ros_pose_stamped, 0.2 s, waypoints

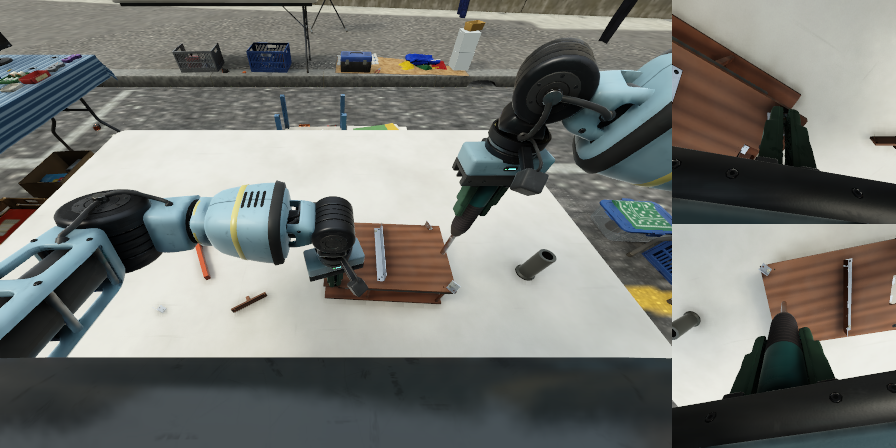R 446 -243 289, -1 -1 -100, 0 100 -1, 32. L 397 3 96, 1 -1 -100, -28 96 -1, 5. Base. Camera 156 0 610, 62 0 -78, 0 -100 0
right_pose: {position: {x: 0.4458, y: -0.2433, z: 0.2894}, orientation: {x: 0.000, y: -1.000, z: 0.004, w: 0.003}}
right_gripper: {position: 0.0324}
left_pose: {position: {x: 0.3969, y: 0.0035, z: 0.0957}, orientation: {x: -0.143, y: 0.990, z: -0.003, w: 0.003}}
left_gripper: {position: 0.0046}
base: {forward: 0.0000, left: 0.0000, turn_left: 0.000}

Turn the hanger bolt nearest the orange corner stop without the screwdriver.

right_pose: {position: {x: 0.4455, y: -0.2430, z: 0.2907}, orientation: {x: 0.000, y: -1.000, z: 0.003, w: 0.002}}
right_gripper: {position: 0.0000}
left_pose: {position: {x: 0.3964, y: 0.0045, z: 0.0957}, orientation: {x: -0.023, y: 1.000, z: -0.003, w: 0.002}}
left_gripper: {position: 0.0000}
